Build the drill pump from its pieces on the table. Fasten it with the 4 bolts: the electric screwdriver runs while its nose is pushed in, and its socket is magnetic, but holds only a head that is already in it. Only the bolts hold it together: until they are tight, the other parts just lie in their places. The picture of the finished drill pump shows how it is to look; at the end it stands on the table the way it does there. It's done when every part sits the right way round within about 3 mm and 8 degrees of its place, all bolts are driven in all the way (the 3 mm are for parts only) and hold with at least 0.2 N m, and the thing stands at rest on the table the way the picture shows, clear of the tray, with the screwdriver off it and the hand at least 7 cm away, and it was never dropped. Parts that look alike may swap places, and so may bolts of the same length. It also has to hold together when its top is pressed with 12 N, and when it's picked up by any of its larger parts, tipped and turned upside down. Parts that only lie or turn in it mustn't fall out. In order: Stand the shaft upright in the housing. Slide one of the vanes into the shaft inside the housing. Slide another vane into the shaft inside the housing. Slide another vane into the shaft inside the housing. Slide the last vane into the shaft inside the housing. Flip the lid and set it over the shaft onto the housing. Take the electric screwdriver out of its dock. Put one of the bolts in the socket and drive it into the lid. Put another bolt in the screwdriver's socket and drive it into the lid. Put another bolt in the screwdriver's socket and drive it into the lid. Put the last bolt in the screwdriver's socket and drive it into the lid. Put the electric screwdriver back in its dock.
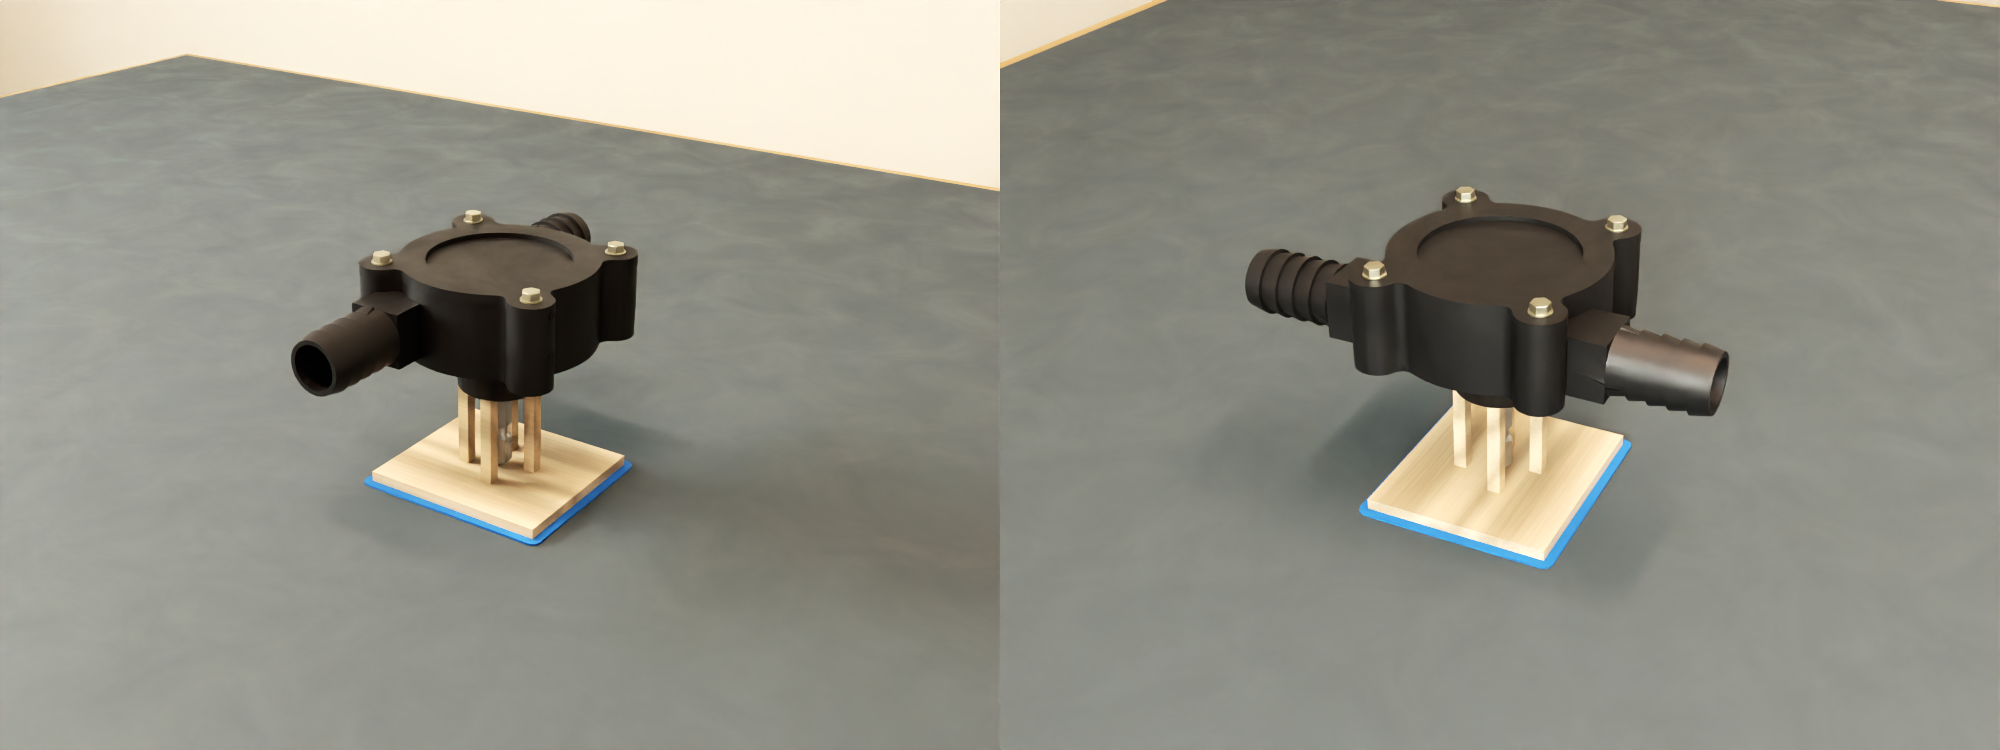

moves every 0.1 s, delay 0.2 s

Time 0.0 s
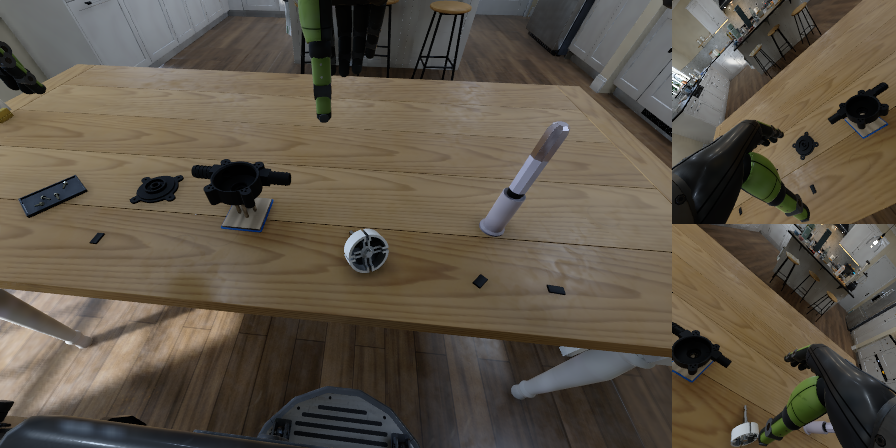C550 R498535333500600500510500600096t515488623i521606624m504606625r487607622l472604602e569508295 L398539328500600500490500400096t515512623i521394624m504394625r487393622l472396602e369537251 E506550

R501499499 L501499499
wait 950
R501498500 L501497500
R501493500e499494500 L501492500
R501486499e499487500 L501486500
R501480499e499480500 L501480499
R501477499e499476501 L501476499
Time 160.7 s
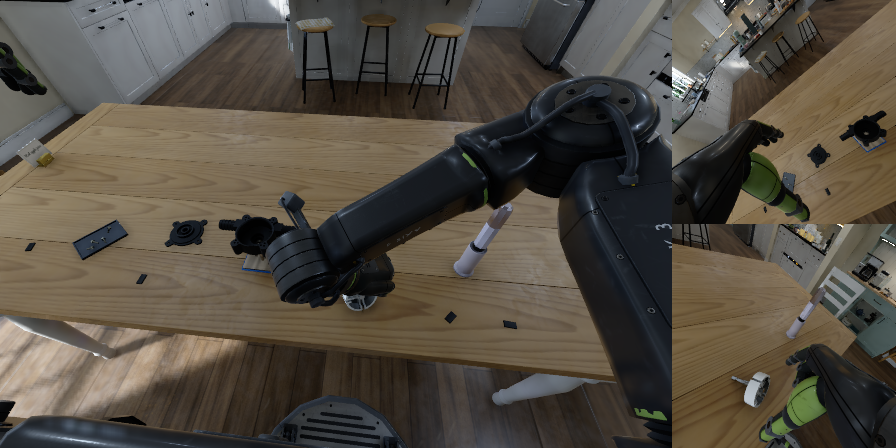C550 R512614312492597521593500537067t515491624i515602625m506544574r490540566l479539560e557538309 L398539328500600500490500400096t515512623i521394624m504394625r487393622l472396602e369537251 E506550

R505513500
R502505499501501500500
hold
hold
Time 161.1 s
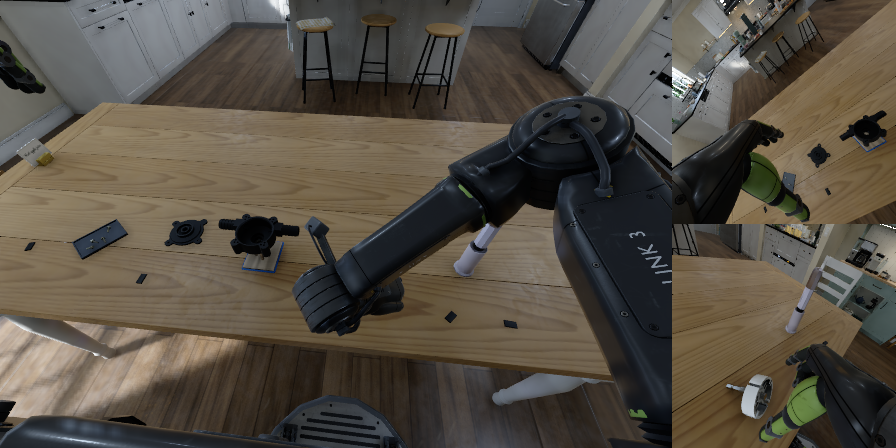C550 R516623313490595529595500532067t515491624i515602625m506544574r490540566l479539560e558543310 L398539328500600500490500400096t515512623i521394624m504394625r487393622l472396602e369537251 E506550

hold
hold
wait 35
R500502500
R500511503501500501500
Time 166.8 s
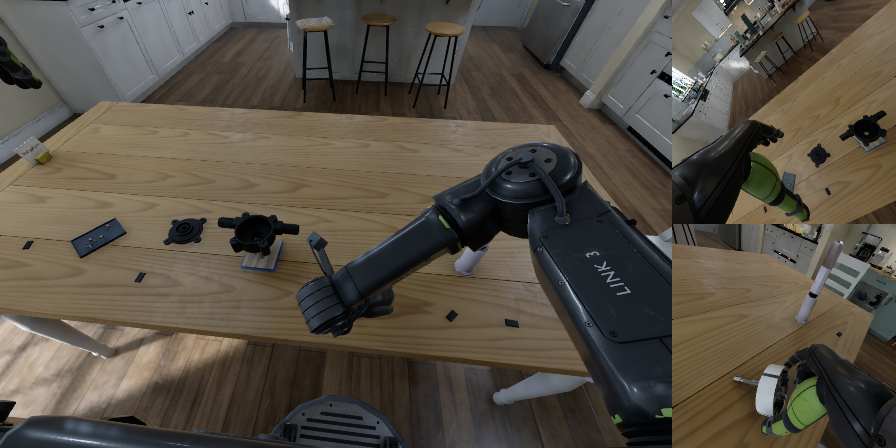C550 R514636317490595530595500532055t515499625i515593625m506544574r490540566l479539560e557555310 L398537328500600500490500400096t515512623i521394624m504394625r487393622l472396602e370535251 E506550

Rt500505500i499500500
Rt500509500i500486500m500500499r500500499l500500499
Rt501524499i502470498m500500497r500500497l501500497
Rt502539494i504456491
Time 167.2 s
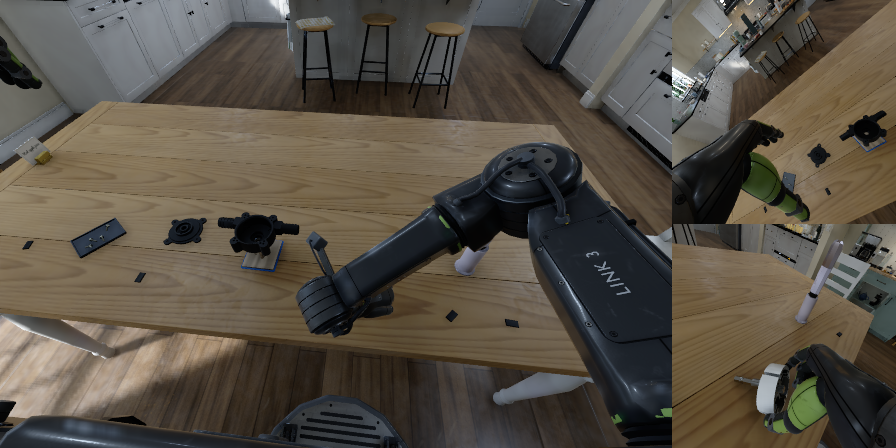C550 R514636317490595530595500532048t515505624i515591625m506544574r490540566l479539560e557555310 L398537328500600500490500400096t515512623i521394624m504394625r487393622l472396602e370535251 E506550

Rt502540494i504460492m500500497r500500497
Rt503542492i505460490m500500497r500500497l501500497
Rm500500497
Rm500500497r500500497
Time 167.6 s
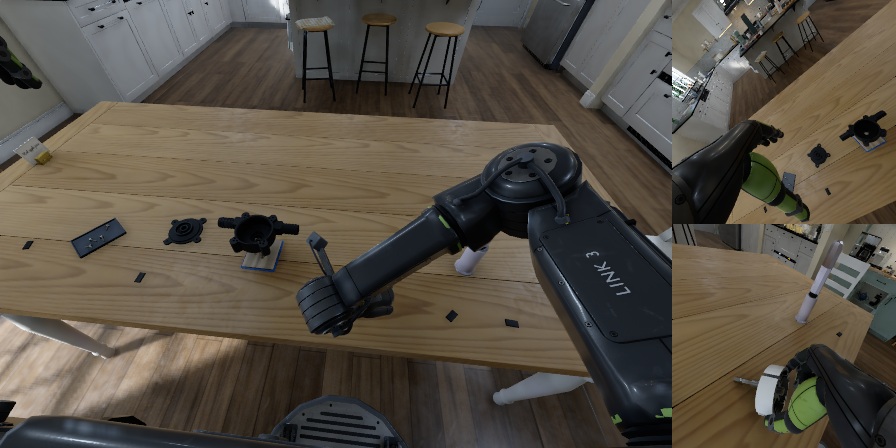C550 R514636317490595530595500532044t515505625i514585625m506544571r490540563l479539557e557555310 L398537328500600500490500400096t515512623i521394624m504394625r487393622l472396602e370535251 E506550

Rt503540493m500500497r500500497l500500498
Rt502538493i503462491m500500497l500500498
Rt502537494i503464492m500500497r500501497l500501498
Rt502536494m500500497
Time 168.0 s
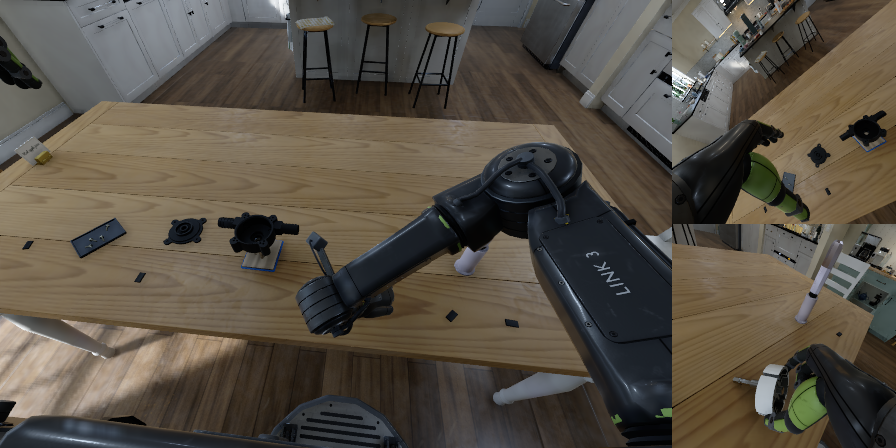C550 R514636317490595530595500532044t515506625i516585626m506544567r490540559l479539554e557555310 L398537328500600500490500400096t515512623i521394624m504394625r487393622l472396602e370535251 E506550

Rt502535494i503465493m500501498l500501499
Rt503535495i503466494m500501498r499501499l500501499
Rt503534495
Rt502533495i503468494r500501499l500501499
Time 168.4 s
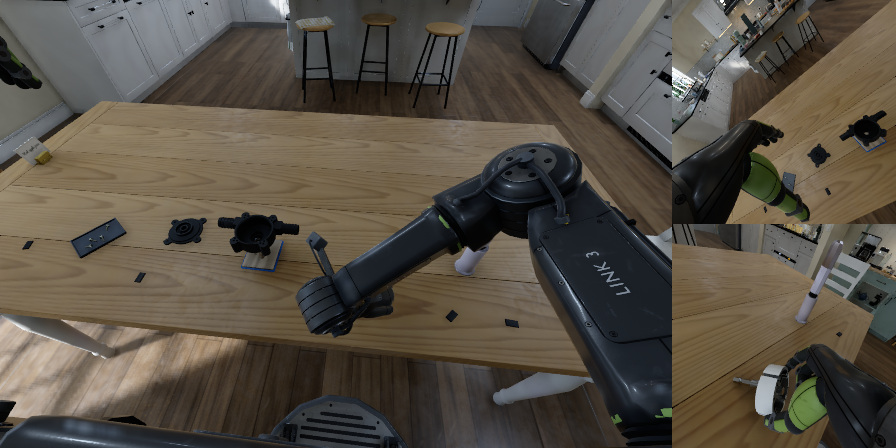C550 R514636317490595530595500532044t515505624i515585625m506544564r490541557l479541552e557555310 L398537328500600500490500400096t515512623i521394624m504394625r487393622l472396602e370535251 E506550

Rr500502499
Rt502532496
Ri503469495
Rt502531496i503470495
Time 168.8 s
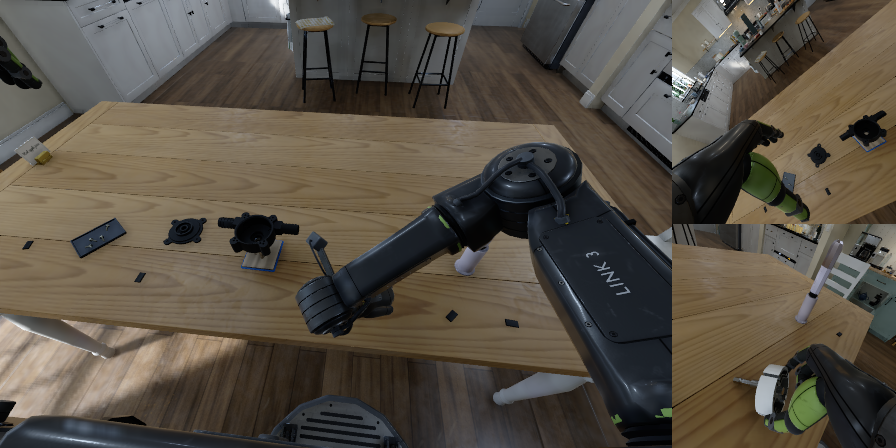C550 R514636317490595530595500532044t515506624i514585625m506545563r490543556l478542551e557555310 L398537328500600500490500400096t515512623i521394624m504394625r487393622l472396602e370535251 E506550

Rt502530496
hold
Ri503471496
Rt501529497
Ri503472496
hold
Rt502529497i503471495
Rt502530497i503470495
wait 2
Rt502531496
Rt502532496i502469495
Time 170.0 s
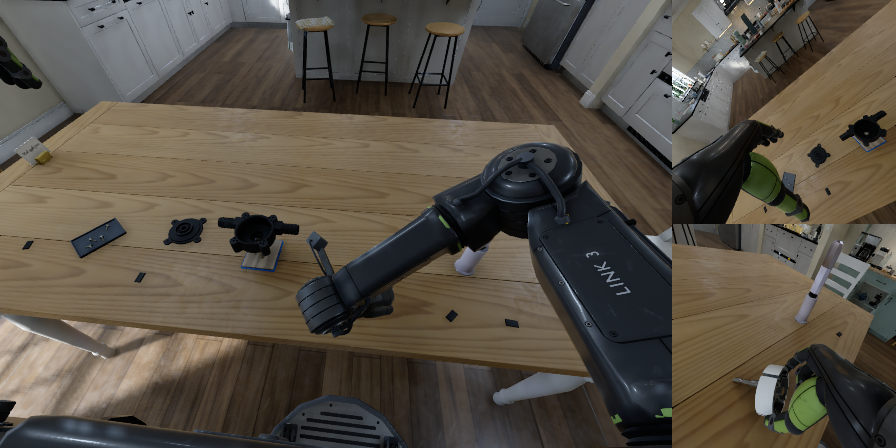C550 R514636317490595530595500532045t515505624i515585626m506545563r490543556l478542551e557555310 L398537328500600500490500400096t515512623i521394624m504394625r487393622l472396602e370535251 E506550

Ri503468494
hold
Ri503469495
hold
hold
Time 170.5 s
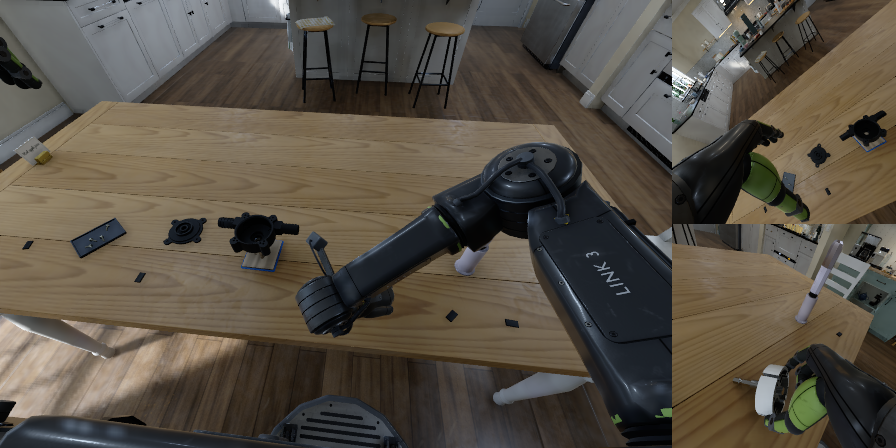C550 R514636317490595530595500532044t515505624i515585626m506545563r490543556l478542551e557555310 L398537328500600500490500400096t515512623i521394624m504394625r487393622l472396602e370535251 E506550

hold
hold
hold
Ri503470495
hold
hold
Rt503531496
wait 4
Rt502530497
hold
Ri502471495
hold
R501496499t503531496i503470495
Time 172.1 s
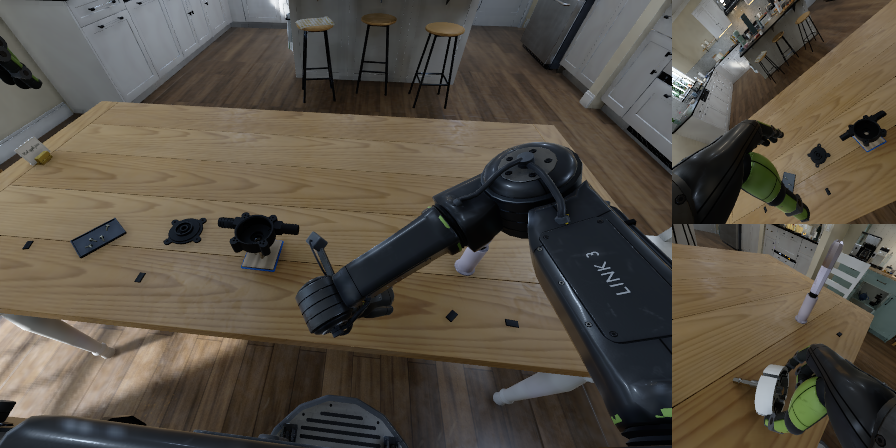C550 R514636317490595530595500532045t515505624i515585625m506545563r490543556l478542551e557555310 L398537328500600500490500400096t515512623i521394624m504394625r487393622l472396602e370535251 E506550

R501489499500501500500t502531496
R500484499499503501500
R498484499499506504500
R496485499498510506500t502530497i502471495
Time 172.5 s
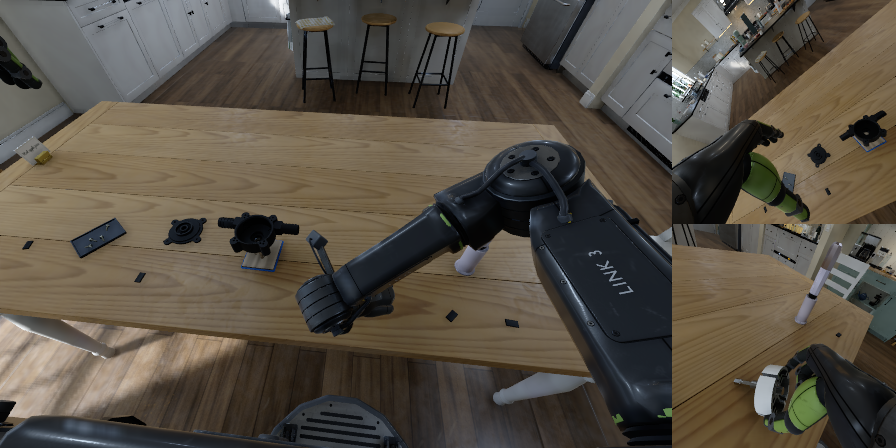C550 R514634317490595530595500531044t515506624i515585625m506545563r490543556l478542551e558553310 L398537328500600500490500400096t515512623i521394624m504394625r487393622l472396602e370535251 E506550

R495485499497514507500t502529497
R493483500497515508500t502528497i502472496
R492482501497516509500t502527497i503473496
R491482501497516509500t500522498i502478497
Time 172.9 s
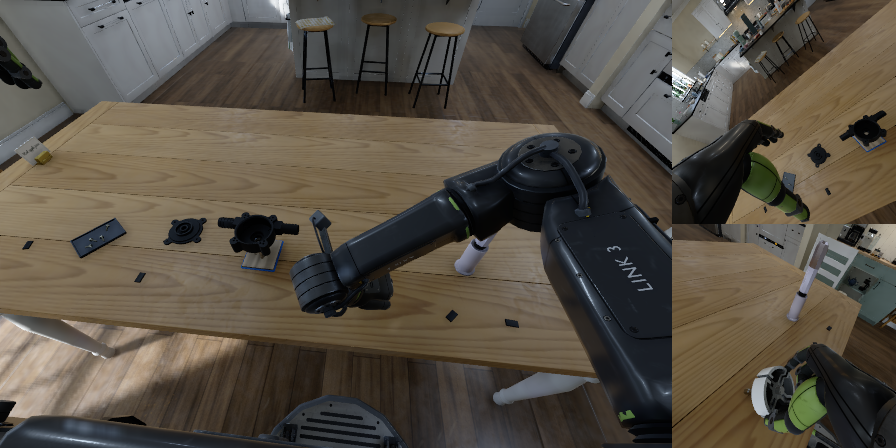C550 R512627317486595529598510514042t516507624i514584625m506545563r490543556l478542551e561552310 L398537328500600500490500400096t515512623i521394624m504394625r487393622l472396602e370535251 E506550

R491483501497516509500t500517499i502483498
R490484502497515509500t500514500i501485499
R490484503497515510500t501512499i502487499e502492500
R490485503497516510500i501488499e501486499
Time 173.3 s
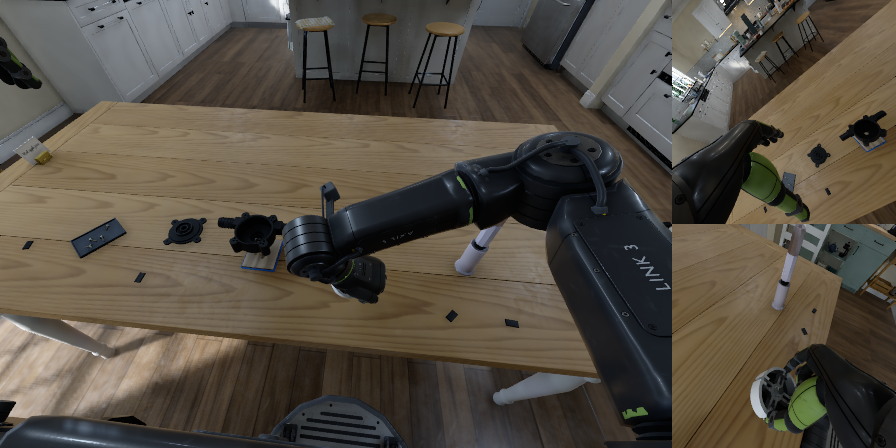C550 R508620318480594528597523490041t515508625i515583625m506545563r490543556l478542551e563551310 L398537328500600500490500400096t515512623i521394624m504394625r487393622l472396602e370535251 E506550

R490485503497516510500t501514499i502486499
R489485501497515509500i501486499
R489483503497515509500t500512500i501487499
R489486503496515510500t500511500i500488499
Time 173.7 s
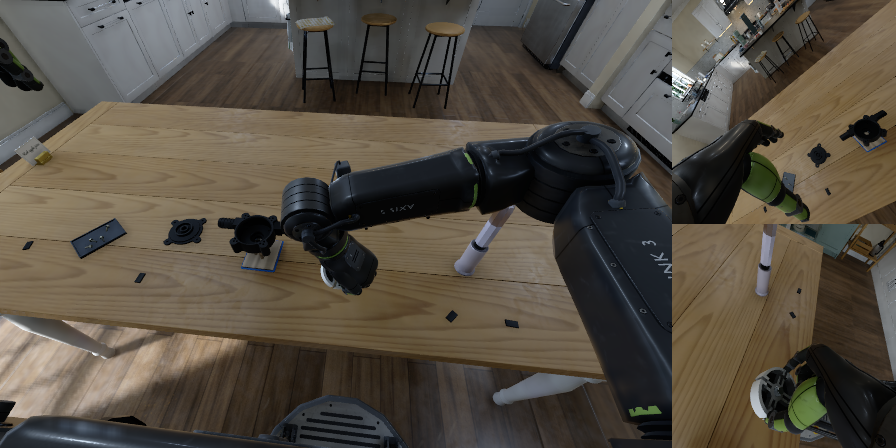C550 R503614320474592529587535466041t515508624i515583625m506545563r490543556l478542551e564547309 L398537328500600500490500400096t515512623i521394624m504394625r487393622l472396602e370535251 E506550

R489486504496515510500t500510500i501489499
R489485505497515510500t500511500
R489485505497516510500t500512500i501488500
R489485505497515510500
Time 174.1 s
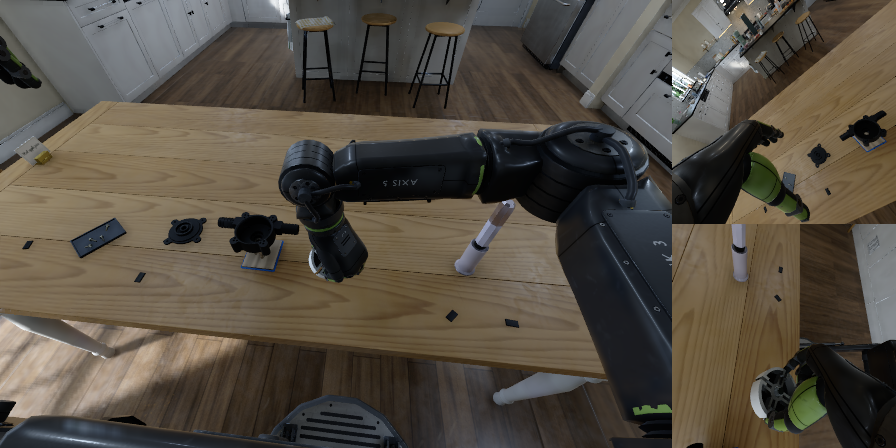C550 R497608322468590530571544446042t515508625i515583625m506545563r490543556l478542551e565548309 L398537328500600500490500400096t515512623i521394624m504394625r487393622l472396602e370535251 E506550

R489485505496515510500t500514499i501485499
R489486505496515510500t501518498i502480497
R489487505496515510500t501524497i502474496
R489487505496515510500t501522498i502476497
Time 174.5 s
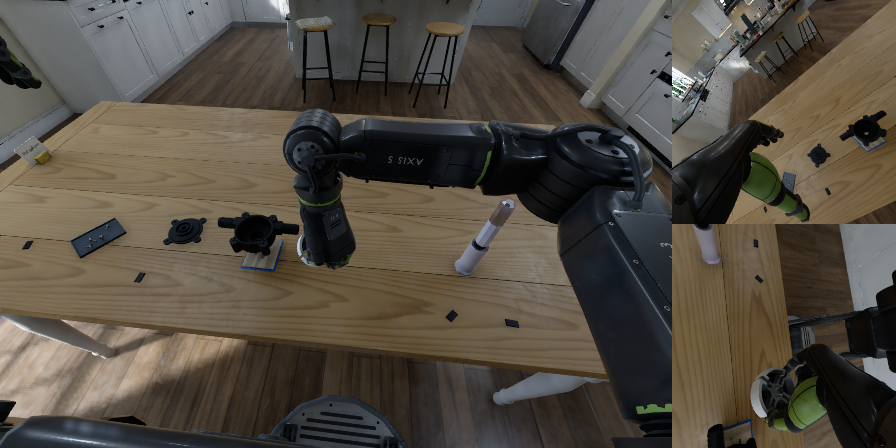C550 R491602325462586534549549428041t515509625i515584626m506545563r490543556l478542551e566549309 L398537328500600500490500400096t515512623i521394624m504394625r487393622l472396602e370535251 E506550

R489487505496515510500t501518499i502482498
R488487506497515510500t500513499i501486499
R488487505496515510500t501511499i501489499
R488488506496515511500t500510499i500490499
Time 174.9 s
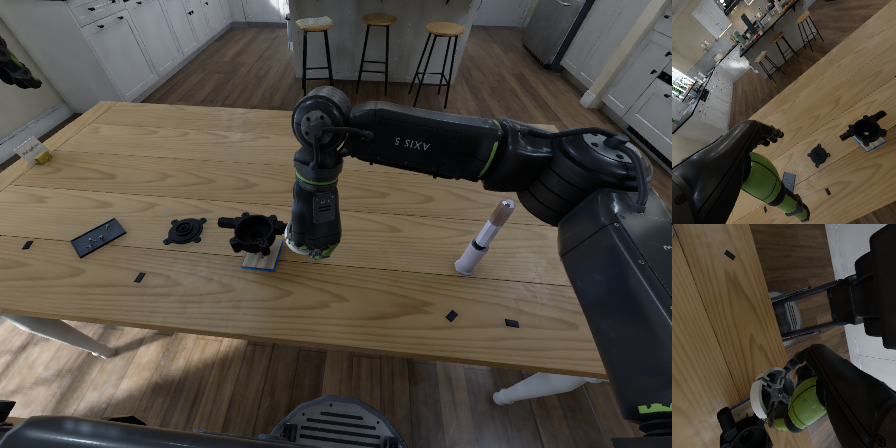C550 R486597327458583537524550417040t515509625i516583626m506545563r490543556l478542551e567550309 L398537328500600500490500400096t515512623i521394624m504394625r487393622l472396602e370535251 E506550

R488489507496515511500t500509500i500491500
R488490507496514510500t500507500i500492500
R488489507495514510500t500506500i500494500
R487489507495515510500t500507500i501492499
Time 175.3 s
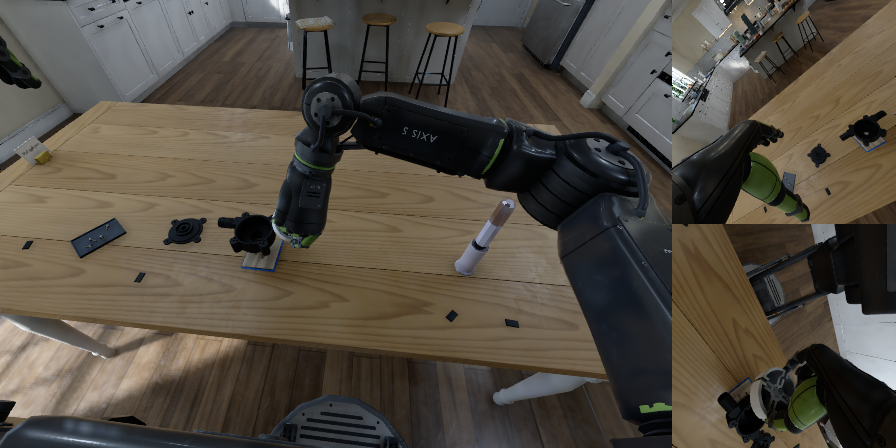C550 R480592331455579542497546411041t516508625i515583626m506545563r490543556l478542551e568552309 L398537328500600500490500400096t515512623i521394624m504394625r487393622l472396602e370535251 E506550

R486490509495515510500t500510500i501489499
R485491509495515510500
R485491509495515509500i500491500
R485492509495515509500
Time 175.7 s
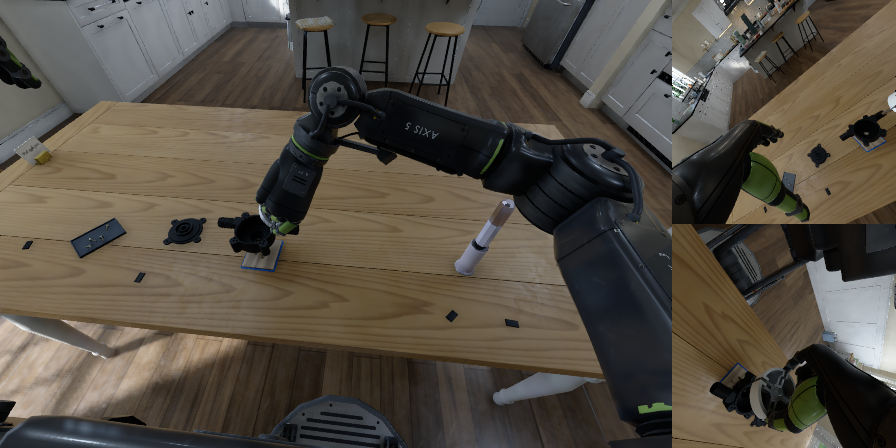C550 R473588335454576546471536411041t516508625i516583625m506545563r490543556l478542551e568555309 L398537328500600500490500400096t515512623i521394624m504394625r487393622l472396602e370535251 E506550

R484494510495515510500i500489499
R483496512494515509500t500513499i501486498
R482498513494515509500t500515499i501484498
R481500514494515509500t500514499i501486499
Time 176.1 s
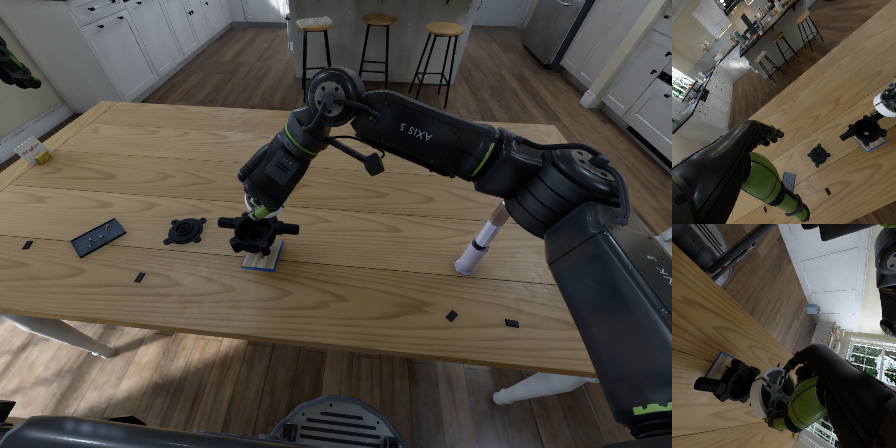C550 R466586340455574550447523418040t516508625i515583626m506545563r490543556l478542551e565557309 L398537328500600500490500400096t515512623i521394624m504394625r487393622l472396602e370535251 E506550

R481505514494515508500t500513499i501488499
R481511512494513507500t500511499i501489499
R484518508495511506500t500510500i501490500
R489521504496508504500t500508500i500492500
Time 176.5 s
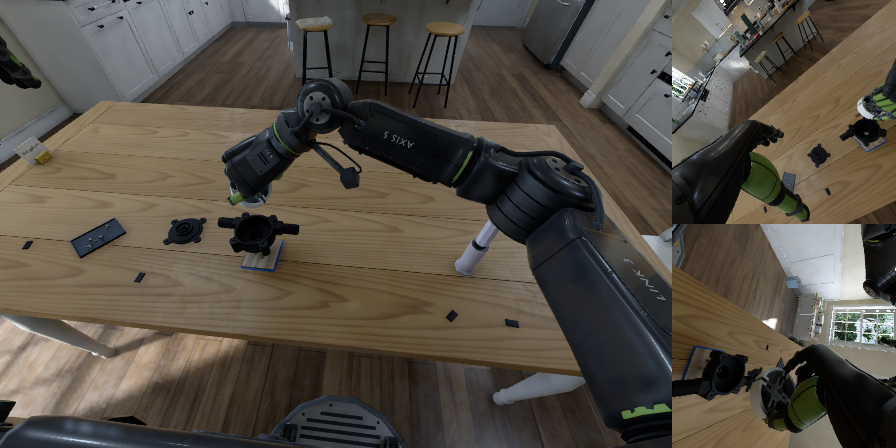C550 R457587347458574552428507431040t516508625i516582625m506545563r490543556l478542551e560561309 L398537328500600500490500400096t515512623i521394624m504394625r487393622l472396602e370535251 E506550

R494521501t500507500i500494500
R498516499t500508500i500493500
R501507498501500500500t500512499i500489499
Rt500513499i501488499
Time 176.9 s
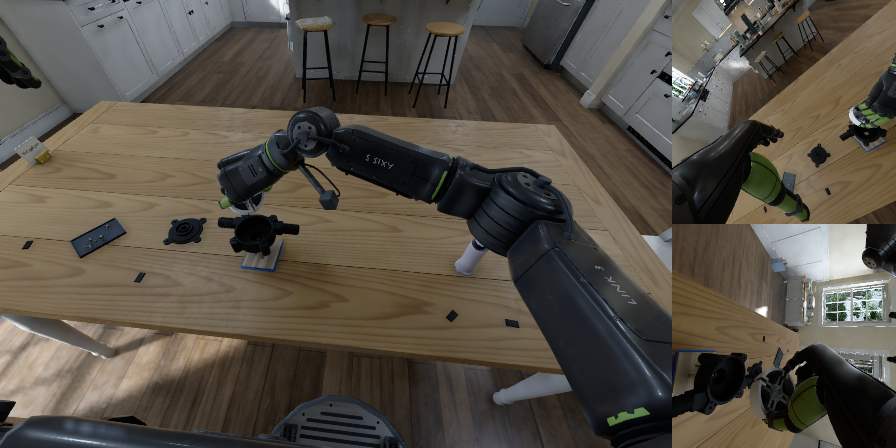C550 R453597349459575552422500438041t516508625i516582626m506545563r490543556l478542551e557566309 L399537328500600500490500400096t515512623i521394624m504394625r487393622l472396602e370535251 E506550

Rt500514499i501487499
Rt500512499i501489499
Rt500510500i500491500
Rt500509500i500492500
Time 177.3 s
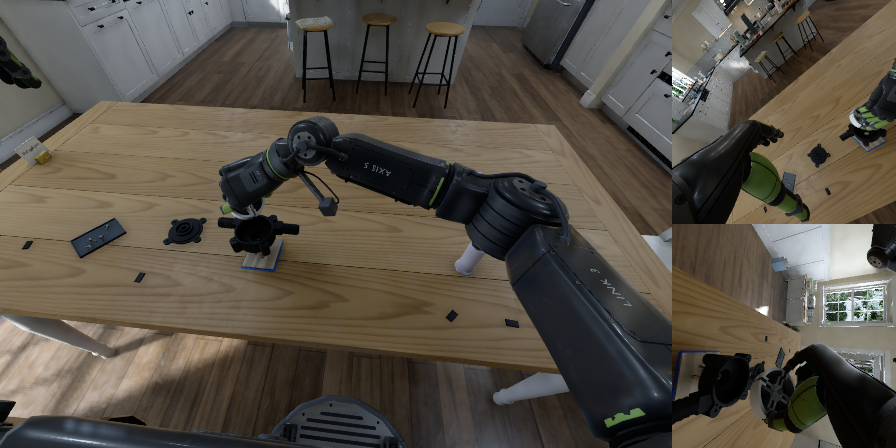C550 R453598349459575553421501438040t516508625i516582626m506545563r490543556l478542551e558566309 L399537328500600500490500400096t515512623i521394624m504394625r487393622l472396602e370535251 E506550

Rt500508500i500493500
Rt500510500i500491499
Rt500515499i500486498
hold
Rt500518498i500484498
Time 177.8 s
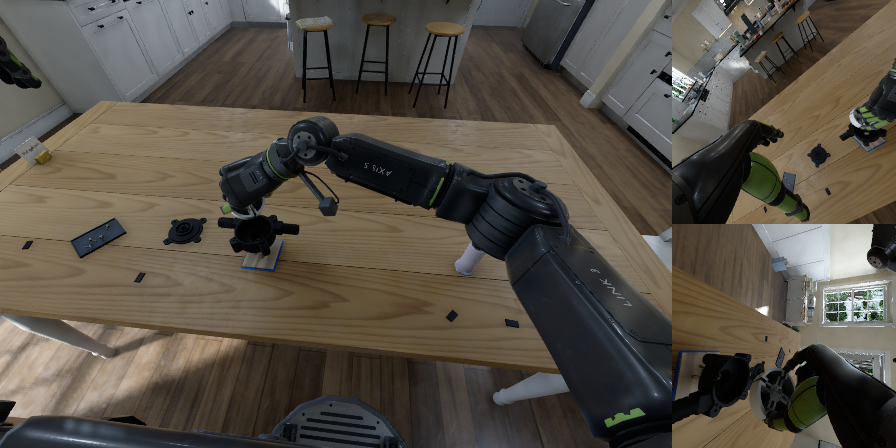C550 R453598349459575553422501438041t516508625i516582626m506545563r490543556l478542551e558566309 L399537328500600500490500400096t515512623i521394624m504394625r487393622l472396602e370535251 E506550

Rt500516498i501486498
Rt500515499i501487499
Rt500512499i501490499
Rt500511499i500492499
Rt500508500i500495500
Rt500506500i500496500m500500502r500500501l500500501
